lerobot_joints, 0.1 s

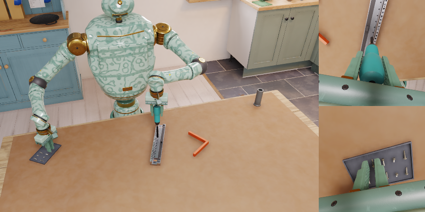R joints 6 53 -8 95 86 -105 -11, 377 -469 32, 0 0 -100, 79 -61 0, 12. L joints 76 30 -76 105 116 -120 94, 442 106 193, 0 0 -100, -35 -94 0, 37. Torso joints 345. Base. Camera 1577 -175 1108, -78 20 -60, 26 97 -1
{"right_j1.pos": 6.4, "right_j2.pos": 53.2, "right_j3.pos": -7.7, "right_j4.pos": 95.0, "right_j5.pos": 85.7, "right_j6.pos": -104.8, "right_j7.pos": -10.6, "right_grip.pos": 11, "left_j1.pos": 76.3, "left_j2.pos": 29.8, "left_j3.pos": -76.4, "left_j4.pos": 105.4, "left_j5.pos": 115.7, "left_j6.pos": -120.4, "left_j7.pos": 93.5, "left_grip.pos": 34, "t1.pos": 344.6, "forward.pos": 0.0, "left.pos": 0.0, "turn_left.pos": 0.0}

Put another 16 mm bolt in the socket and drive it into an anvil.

{"right_j1.pos": 6.6, "right_j2.pos": 52.2, "right_j3.pos": -8.2, "right_j4.pos": 93.6, "right_j5.pos": 84.1, "right_j6.pos": -103.5, "right_j7.pos": -11.4, "right_grip.pos": 11, "left_j1.pos": 75.6, "left_j2.pos": 29.8, "left_j3.pos": -76.5, "left_j4.pos": 105.3, "left_j5.pos": 114.7, "left_j6.pos": -120.0, "left_j7.pos": 93.1, "left_grip.pos": 25, "t1.pos": 344.3, "forward.pos": 0.0, "left.pos": 0.0, "turn_left.pos": 0.0}
